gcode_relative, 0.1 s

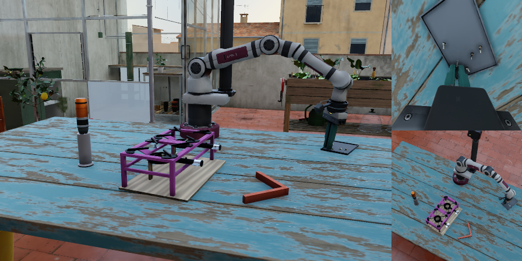R 66 513 17, -13 -8 -99, 83 53 -15, 6. Camera 1343 339 364, -94 -25 -24, -26 97 1

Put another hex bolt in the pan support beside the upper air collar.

G91 G1 X0.5 Y-0.9 Z5.2 A0.0 B0.0 C0.0 S0.0
